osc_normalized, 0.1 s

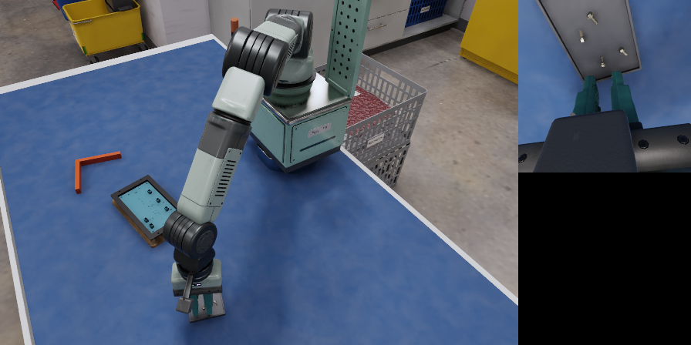R 460 360 799, 4 9 -99, -90 43 0, 18. Camera 574 795 1602, -37 -62 -69, -86 51 0

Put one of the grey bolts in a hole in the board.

[0.000, 0.000, -0.015, 0.000, 0.000, -0.007, 0.78]
